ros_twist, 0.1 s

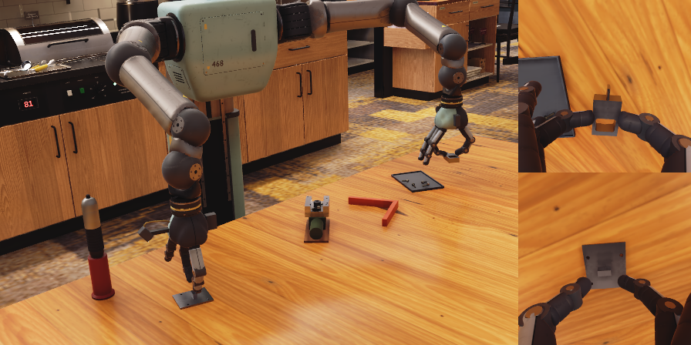R 661 -411 44, 0 0 -100, -99 14 0, 30, tips 0 -25 145, 23 102 129, 0 23 147, -23 102 129. L 461 508 63, 1 0 -100, 45 89 0, 23, tips 0 23 129, 23 -78 145, 0 -18 131, -23 -78 145. Base. Camera 1766 -872 660, -82 47 -32, 51 86 -6

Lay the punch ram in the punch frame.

right_twist: {linear: {x: 0.000, y: 0.000, z: 0.000}, angular: {x: 0.00, y: 0.00, z: 0.00}}
right_gripper: {position: 0.030}
right_thumb: {thumb_x: 0.000, thumb_y: 0.000, thumb_z: 0.000}
right_index: {index_x: 0.000, index_y: 0.000, index_z: 0.000}
right_middle: {middle_x: 0.000, middle_y: 0.000, middle_z: 0.000}
right_ring: {ring_x: 0.000, ring_y: 0.000, ring_z: 0.000}
left_twist: {linear: {x: 0.015, y: -0.237, z: 0.017}, angular: {x: 0.01, y: 0.00, z: -0.07}}
left_gripper: {position: 0.008}
left_thumb: {thumb_x: 0.000, thumb_y: 0.000, thumb_z: 0.000}
left_index: {index_x: 0.000, index_y: 0.000, index_z: 0.000}
left_middle: {middle_x: 0.000, middle_y: 0.000, middle_z: 0.000}
left_ring: {ring_x: 0.000, ring_y: 0.000, ring_z: 0.000}
cmd_vel: {linear: {x: 0.000, y: 0.000}, angular: {z: 0.00}}
